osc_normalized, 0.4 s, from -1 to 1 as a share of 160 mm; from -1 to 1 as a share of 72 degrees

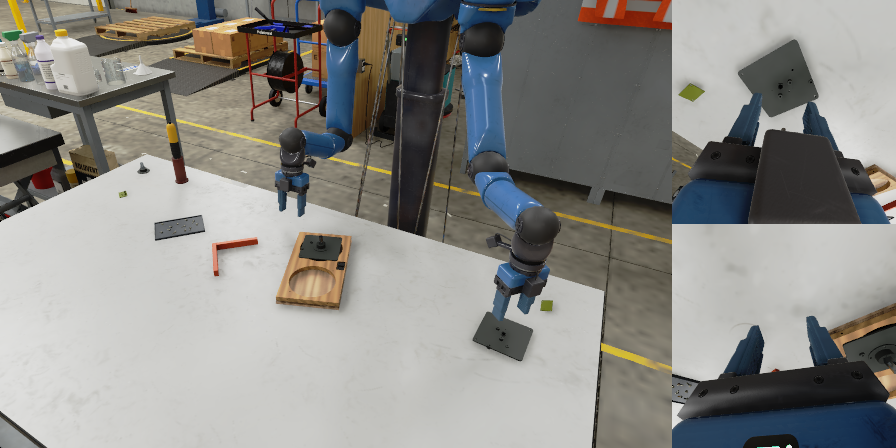R 423 -200 57, 10 0 -99, -4 100 0, 56. L 582 490 94, 0 -1 -100, 75 -66 0, 56. Base. Camera 1395 500 791, -73 -41 -55, -49 87 1

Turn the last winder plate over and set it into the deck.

[0.000, 0.000, 0.000, 0.000, 0.000, 0.000, -0.20, -0.012, -0.055, -0.192, 0.000, 0.006, 0.547, -0.12, 0.000, 0.000, 0.000]
